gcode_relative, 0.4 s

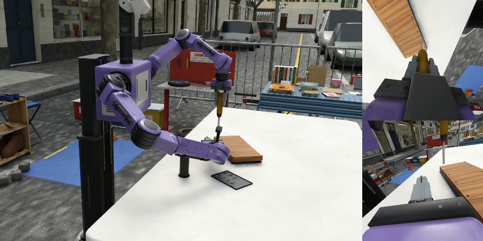R 460 -47 850, -34 94 -7, 94 34 0, 2. L 496 144 989, 0 0 -100, -98 19 0, 29. Base. Camera 610 -1597 1392, -17 95 -28, 98 19 3

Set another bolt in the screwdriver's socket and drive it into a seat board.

T1 G91 G1 X0.0 Y0.0 Z0.0 A0.0 B0.0 C0.0 S0.0
T2 G91 G1 X-13.7 Y-70.8 Z34.8 A0.0 B0.0 C0.0 S0.0
